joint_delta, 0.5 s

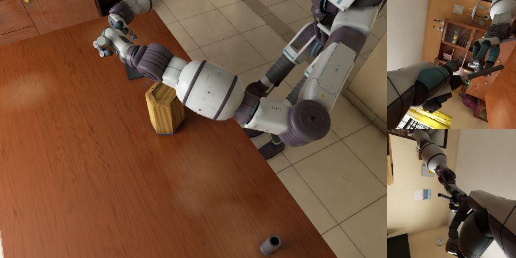R joints 87 55 -65 91 18 33 8, 869 -164 314, 83 54 -13, -32 67 67, 0, tips 25 50 133, 28 65 135, 9 56 79. L joints 103 35 -66 89 -82 25 122, 908 -51 377, 68 -43 -59, 6 84 -54, 0, tips 83 -118 97, 31 -51 98, 8 -43 82. Torso joints 414. Base. Camera 962 710 1008, -26 -49 -83, -89 46 1

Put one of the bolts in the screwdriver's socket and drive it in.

R528563439512351673493500t500504498i501496498m500500500 L504500501499502506499500t500500501i500500494m499497494 B500500500
